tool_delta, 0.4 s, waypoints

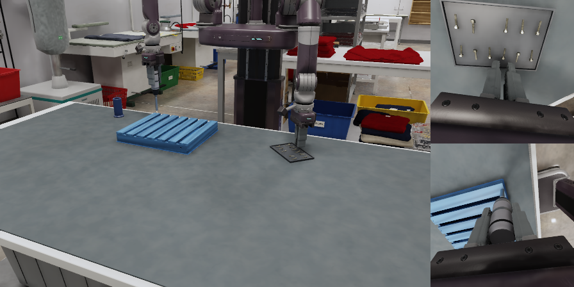R -262 348 1551, 0 100 0, 47 0 88, 33. L 307 502 1223, 0 100 0, -23 0 97, 12. Base. Camera 532, 0 38 92, 100 0 0

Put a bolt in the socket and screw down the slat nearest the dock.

R498501500500500500467 L500500500500500501500 B500500500
